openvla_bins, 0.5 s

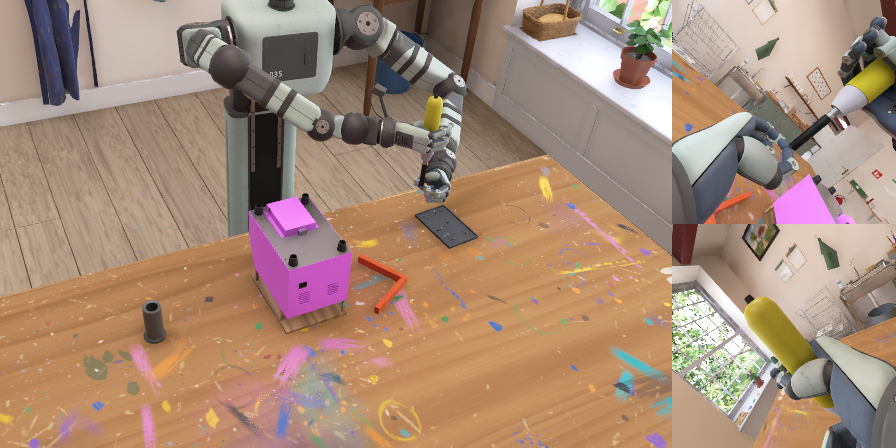R 240 -207 1609, 88 -28 39, 48 58 -66, 0, tips 11 43 99, 18 41 104, 3 37 103, -9 38 100. L 186 -79 1681, -78 16 -61, -58 -54 60, 0, tips 15 -34 90, 16 -45 91, 6 -37 53, -9 -36 47. Base. Camera 1218, 7 -77 -63

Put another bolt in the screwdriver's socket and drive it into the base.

128 125 126 128 128 128 1 128 128 128 128 128 128 128 128 128 128 128 128 128 128 128 128 128 128 0 128 128 128 128 128 128 128 128 128 128 128 128 128 128 128
